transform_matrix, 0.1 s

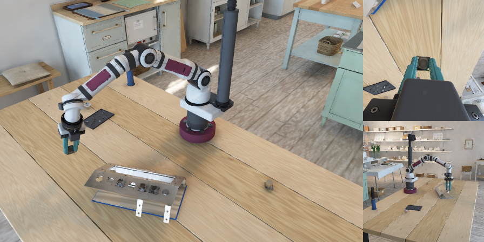R 535 -167 140, 9 -33 -94, 96 -23 17, 24. Camera 838 678 850, -59 -55 -59, -68 73 0
matrix: 0.267 0.960 0.086 0.535 0.917 -0.226 -0.330 -0.167 -0.297 0.167 -0.940 0.140; gripper: 0.024

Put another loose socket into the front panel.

matrix: 0.443 0.892 0.090 0.536 0.891 -0.427 -0.151 -0.137 -0.096 0.147 -0.984 0.163; gripper: 0.014
